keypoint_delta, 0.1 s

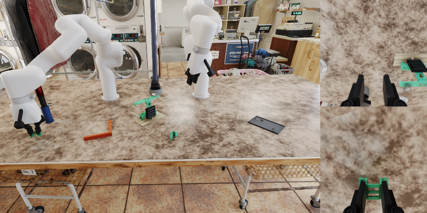R -612 462 713, 0 100 0, -97 0 -26, 23. L 158 294 890, -17 96 21, -78 0 -63, 29. Camera 525, -1 45 89, 100 3 0

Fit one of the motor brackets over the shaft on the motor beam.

R527482510478500498524500503 L500500500
